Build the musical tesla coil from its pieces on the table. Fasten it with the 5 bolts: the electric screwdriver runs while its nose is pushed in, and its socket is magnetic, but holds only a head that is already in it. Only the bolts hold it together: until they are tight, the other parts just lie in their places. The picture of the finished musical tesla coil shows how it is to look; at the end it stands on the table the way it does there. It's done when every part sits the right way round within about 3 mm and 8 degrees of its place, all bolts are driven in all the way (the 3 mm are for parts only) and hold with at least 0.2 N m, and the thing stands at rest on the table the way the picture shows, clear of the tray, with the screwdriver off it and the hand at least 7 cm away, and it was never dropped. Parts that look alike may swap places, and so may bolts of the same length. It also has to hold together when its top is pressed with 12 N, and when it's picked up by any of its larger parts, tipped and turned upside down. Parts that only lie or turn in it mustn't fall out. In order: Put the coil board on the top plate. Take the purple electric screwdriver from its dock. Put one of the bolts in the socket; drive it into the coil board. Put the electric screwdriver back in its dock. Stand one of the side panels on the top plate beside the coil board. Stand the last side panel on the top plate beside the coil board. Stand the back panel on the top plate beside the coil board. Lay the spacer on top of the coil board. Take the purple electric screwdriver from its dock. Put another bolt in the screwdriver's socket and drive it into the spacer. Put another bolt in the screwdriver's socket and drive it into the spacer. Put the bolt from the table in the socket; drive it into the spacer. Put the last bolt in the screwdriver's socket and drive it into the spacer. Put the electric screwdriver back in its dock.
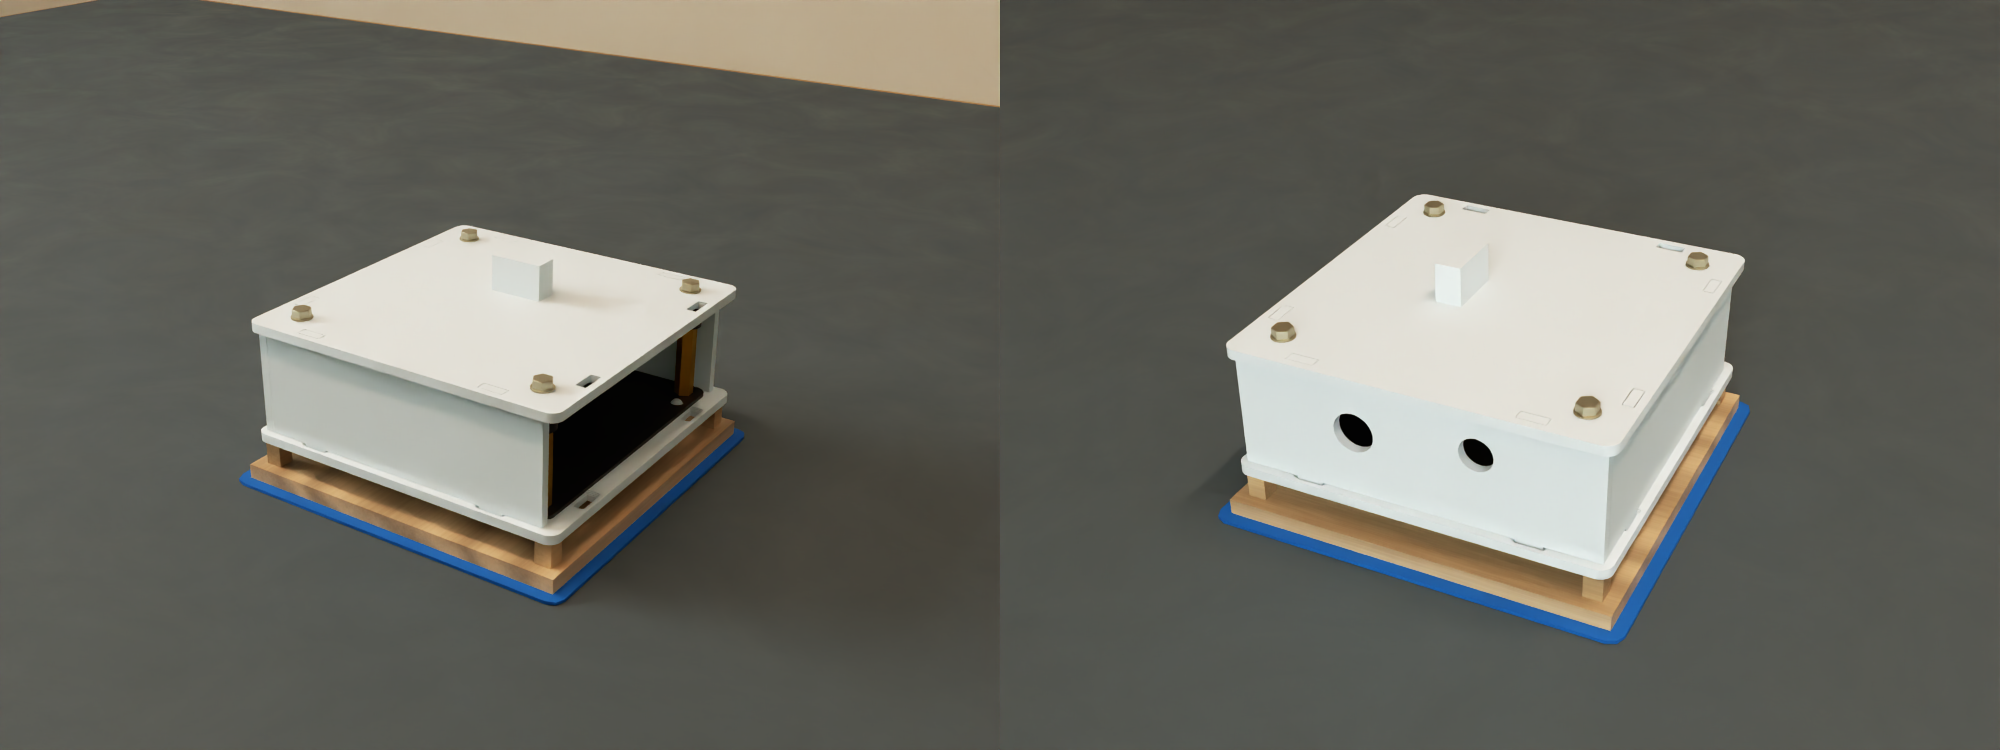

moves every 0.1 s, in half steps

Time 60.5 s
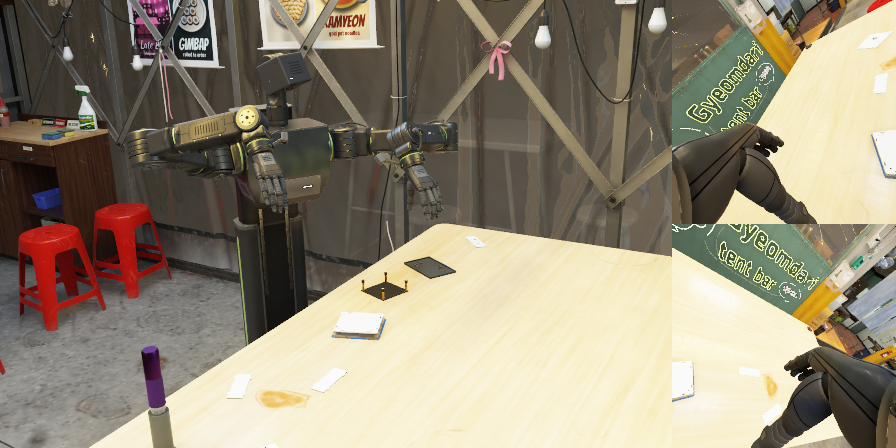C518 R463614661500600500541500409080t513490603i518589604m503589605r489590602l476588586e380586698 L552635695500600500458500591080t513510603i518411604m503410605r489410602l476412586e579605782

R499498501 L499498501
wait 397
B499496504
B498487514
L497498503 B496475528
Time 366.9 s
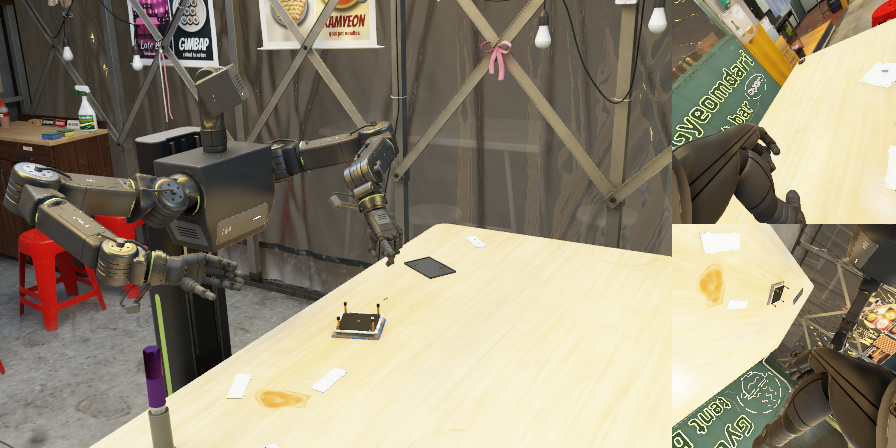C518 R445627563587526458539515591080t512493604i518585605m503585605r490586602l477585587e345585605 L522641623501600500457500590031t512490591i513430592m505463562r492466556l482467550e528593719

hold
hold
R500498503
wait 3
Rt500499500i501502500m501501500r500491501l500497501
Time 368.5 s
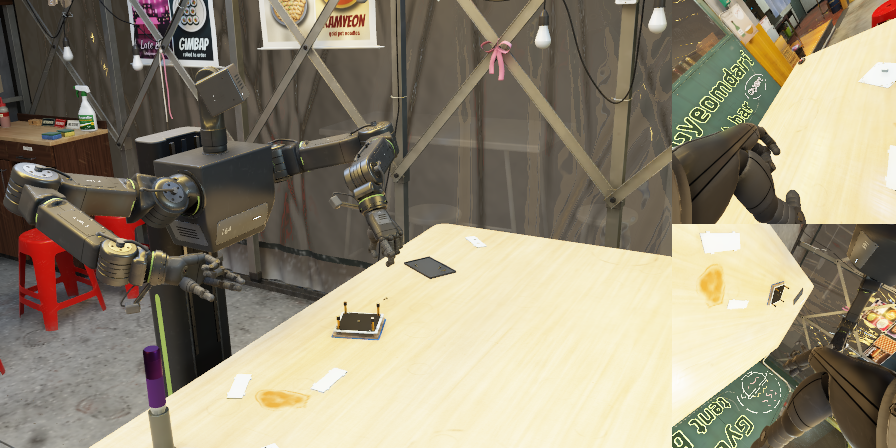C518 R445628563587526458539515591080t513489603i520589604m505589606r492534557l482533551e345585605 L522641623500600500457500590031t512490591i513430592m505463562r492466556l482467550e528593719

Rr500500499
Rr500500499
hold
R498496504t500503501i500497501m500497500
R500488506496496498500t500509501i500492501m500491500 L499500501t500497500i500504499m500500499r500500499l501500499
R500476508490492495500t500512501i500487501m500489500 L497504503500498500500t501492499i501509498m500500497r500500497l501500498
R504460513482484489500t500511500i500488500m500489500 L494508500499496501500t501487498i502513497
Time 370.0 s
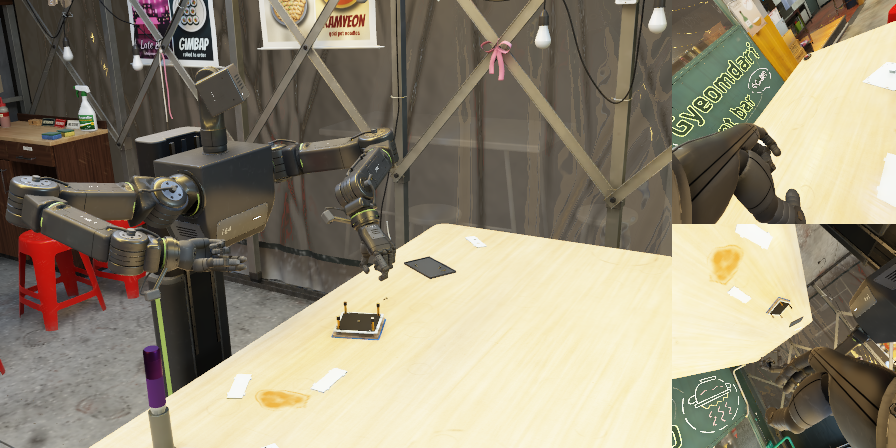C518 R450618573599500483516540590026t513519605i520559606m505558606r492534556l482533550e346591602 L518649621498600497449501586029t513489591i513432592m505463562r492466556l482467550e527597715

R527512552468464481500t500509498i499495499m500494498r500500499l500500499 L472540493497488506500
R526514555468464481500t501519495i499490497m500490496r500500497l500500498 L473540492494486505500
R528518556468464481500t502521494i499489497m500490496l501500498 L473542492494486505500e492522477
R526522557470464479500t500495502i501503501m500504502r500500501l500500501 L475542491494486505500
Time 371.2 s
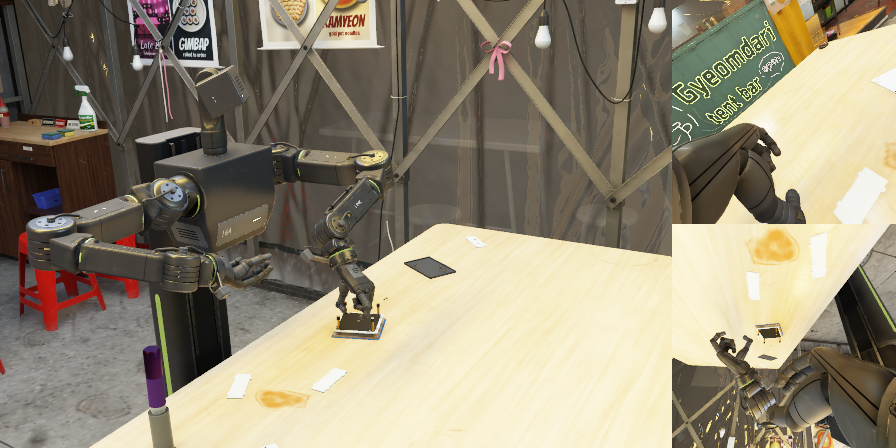C518 R461629600583476550489581558022t513522605i520556606m505557606r492534555l482533550e357610591 L504670615490599488431502572029t513489591i513432592m505463562r492466556l482467550e523610705

R501538545472462479500 L472540491496486504500
R497542541472462479500 L472540491496488504500
R494546538474460481500 L471542492496486504500
R492548535474460481500 L472542491496486504500
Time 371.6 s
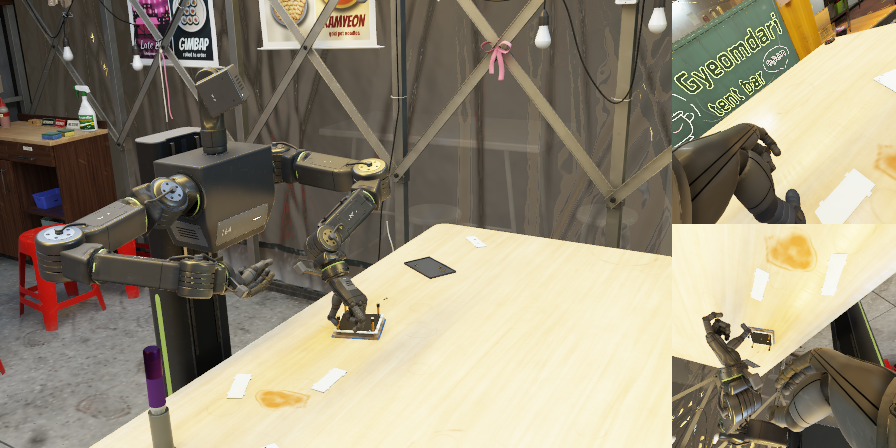C518 R461636607567476570488590543022t513522605i520556606m505557606r492534555l482533550e362615588 L500677613489598486426501567029t513489591i513432592m505463562r492466556l482467550e521615701

R492550532474460481500 L471542492494486505500
R488552528474460481500 L472542491494486505500
R485556525475460482500 L473540492494486505500e480530478
R484560521474460484500 L475538493496488504500
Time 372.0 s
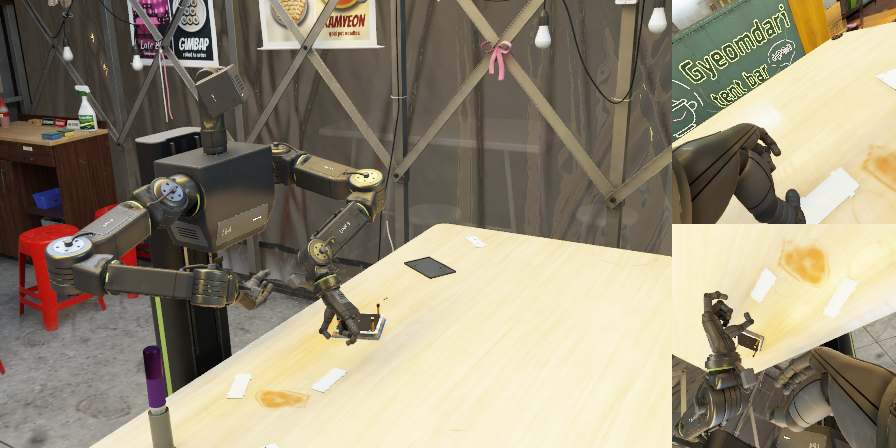C518 R459644611548481586490596527022t513522605i520556606m505557606r492534555l482533550e367620587 L496684611487598482421500561029t513489591i513432592m505463562r492466556l482467550e518621698

R482568516475460485500e533520491 L476534495496490504500
R480578511476460484500e536504488 L479530495497490503500
R476586506476458484500e539492486 L482526495497490503500
R472594502475458485500e539490486 L485522495497492503500
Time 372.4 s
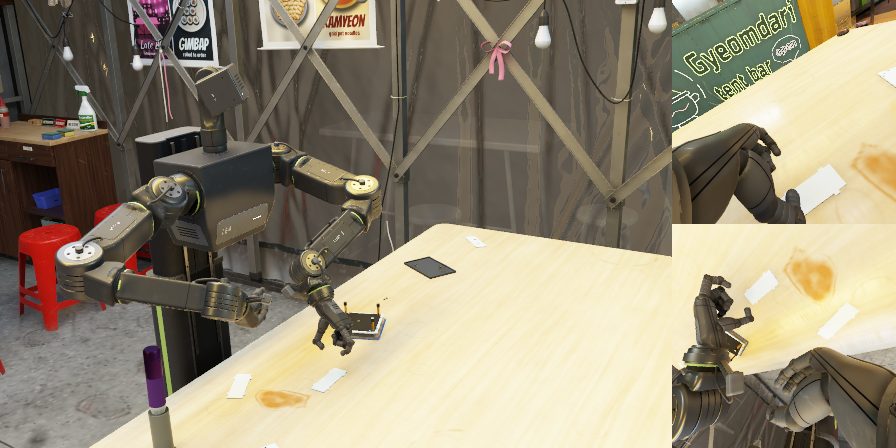C518 R455657613526489596494599513022t513522605i520556606m505557606r492534555l482533550e372622585 L492689610486597480417500556029t513489591i513432592m505463562r492466556l482467550e515624695

R470592498478462488500 L489516497497494503500
R476576498482468489500e530502491 L492510500
R483556499486478494500 L493508501
R490530501490486495500 L496504501500498500500
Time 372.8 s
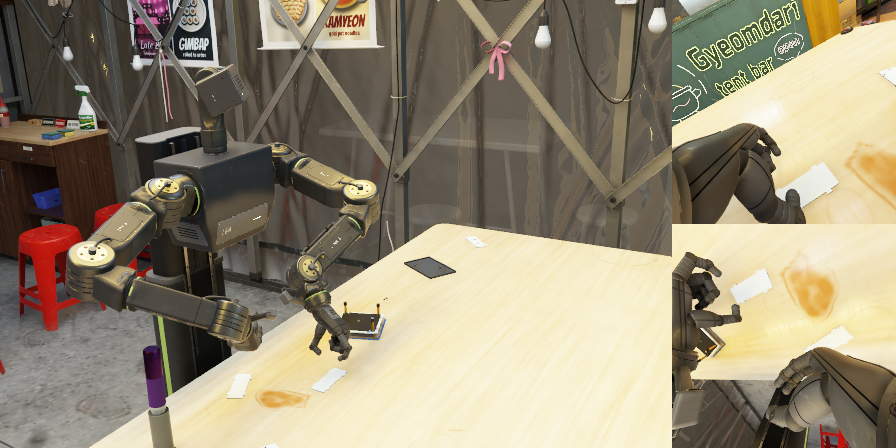C518 R450670613507498600499600502022t513522605i520556606m505557606r492534555l482533550e376622583 L491691609485597479416499554029t513489591i513432592m505463562r492466556l482467550e514627695

R496514501
hold
hold
hold
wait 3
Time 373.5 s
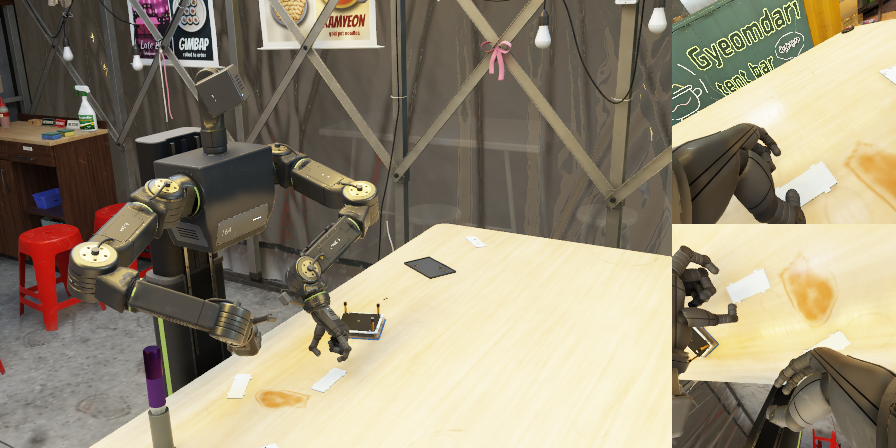C518 R450672613504500600500600500022t513522605i520556606m505557606r492534555l482533550e377622583 L490692609486597479415499553029t513489591i513432592m505463562r492466556l482467550e513627694

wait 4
L500498503
L500500503
L498506504
L498518504
L497532503
L497544503
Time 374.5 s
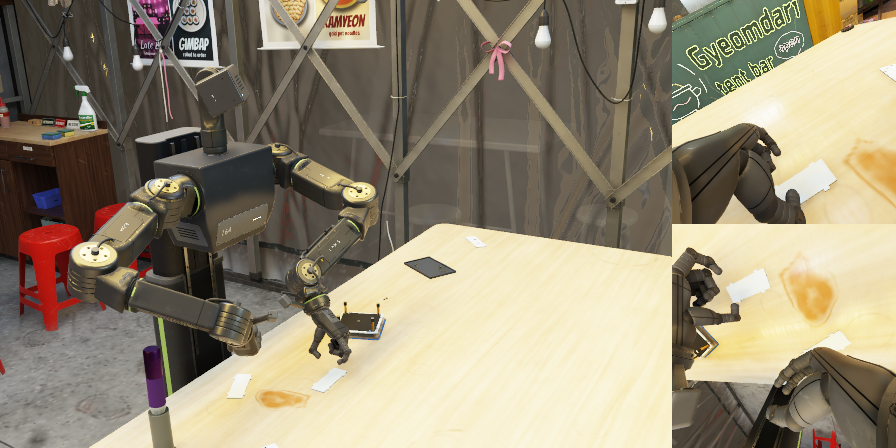C518 R450672613504500600500600500022t513522605i520556606m505557606r492534555l482533550e377622583 L490694609486597479415499553029t513489591i513432592m505463562r492466556l482467550e513628694

L494552503e483546502
L494552503
L494544503e483552508
L496530504
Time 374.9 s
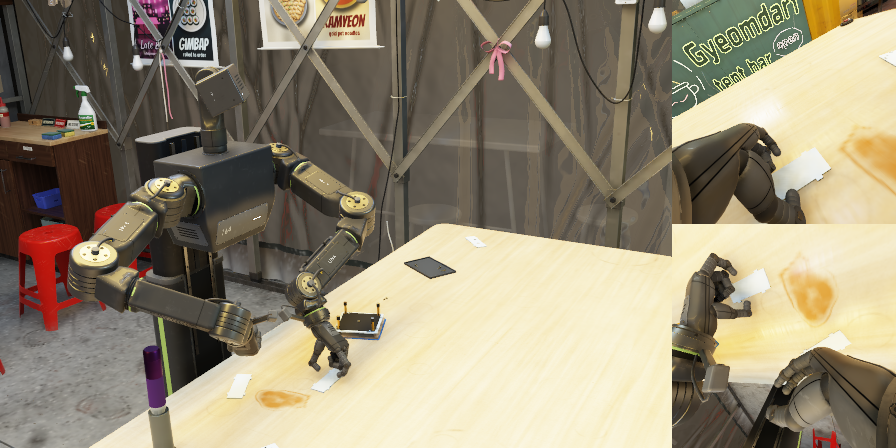C518 R450672613504500600500600500022t513522605i520556606m505557606r492534555l482533550e377622583 L490702609486597479415499553029t513489591i513432592m505463562r492466556l482467550e510635695

L497516503
hold
L500502503
hold
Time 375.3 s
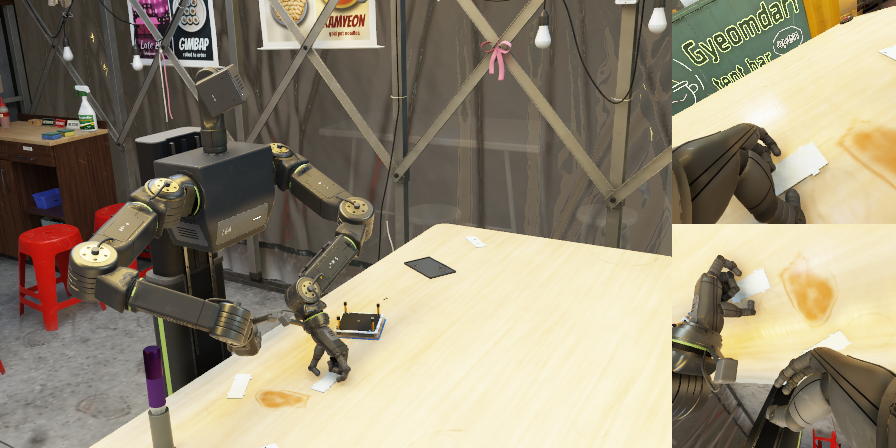C518 R450672613504500600500600500022t513522605i520556606m505557606r492534555l482533550e377622583 L489704609486597479415499553029t513489591i513432592m505463562r492466556l482467550e510638695

hold
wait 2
L500502503
L501504501499500501500
L501506501
